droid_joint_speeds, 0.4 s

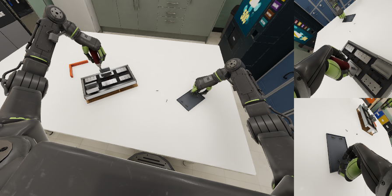R joints 55 25 -39 53 82 -94 -89, 542 -203 15, 1 0 -100, -22 98 -1, 4, tips 18 33 106, 18 61 108, 6 44 74, -10 40 66, -21 39 60. L joints 63 48 -31 62 90 -101 -69, 533 379 177, 1 2 -100, -25 97 2, 25, tips 17 -22 124, 23 -60 125, 7 -62 125, -10 -43 56, -22 -42 51. Torso joints 363. Base. Head 12 56. Camera 91 15 560, 55 12 -83, 21 -98 0

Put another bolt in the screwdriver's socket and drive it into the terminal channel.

[-0.08, 0.01, 0.01, 0.02, -0.02, 0.08, 0.01, 0.96, 0.000, 0.000, 0.000, 0.000, 0.000, 0.000, 0.000, 0.000, 0.000, 0.000, 0.000, 0.000, 0.000, 0.000, 0.000, 0.00, 0.00, 0.00, 0.00, 0.00, 0.00, 0.00, 0.90, 0.000, 0.000, 0.000, 0.000, 0.000, 0.000, 0.000, 0.000, 0.000, 0.000, 0.000, 0.000, 0.000, 0.000, 0.000, 0.000, 0.000, 0.000, 0.000, 0.00, 0.00]
